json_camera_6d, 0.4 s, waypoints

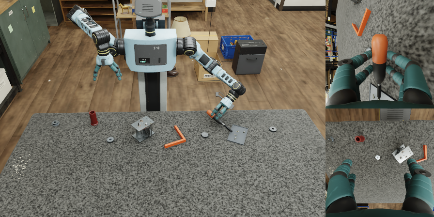R -292 -170 1416, 1 77 64, 100 -2 1, 112, tips 19 -66 131, 19 66 131, -19 66 131, -19 -66 131. L 322 48 1647, -64 77 7, 26 13 96, 24, tips 19 20 130, 19 -20 130, -19 -21 130, -19 20 130. Base. Camera 1146, 0 -77 -63
{"right": {"position": [-0.292, -0.170, 1.416], "rotation": [-0.017, -0.636, 0.771, 1.000, -0.016, 0.008], "gripper": 0.112, "thumb": [0.019, -0.066, 0.131], "index": [0.019, 0.066, 0.131], "middle": [-0.019, 0.066, 0.131], "ring": [-0.019, -0.066, 0.131]}, "left": {"position": [0.322, 0.048, 1.647], "rotation": [-0.724, -0.630, 0.279, 0.259, 0.126, 0.958], "gripper": 0.024, "thumb": [0.019, 0.020, 0.130], "index": [0.019, -0.020, 0.130], "middle": [-0.019, -0.021, 0.130], "ring": [-0.019, 0.020, 0.130]}, "base": [0.000, 0.000, 0.000]}

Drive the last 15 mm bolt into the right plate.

{"right": {"position": [-0.292, -0.170, 1.416], "rotation": [-0.017, -0.637, 0.771, 1.000, -0.017, 0.008], "gripper": 0.112, "thumb": [0.019, -0.066, 0.131], "index": [0.019, 0.066, 0.131], "middle": [-0.019, 0.066, 0.131], "ring": [-0.019, -0.066, 0.131]}, "left": {"position": [0.330, 0.058, 1.640], "rotation": [-0.728, -0.625, 0.281, 0.256, 0.133, 0.957], "gripper": 0.010, "thumb": [0.019, -0.003, 0.121], "index": [0.019, 0.015, 0.110], "middle": [-0.019, 0.015, 0.111], "ring": [-0.019, -0.015, 0.110]}, "base": [0.000, 0.000, 0.000]}
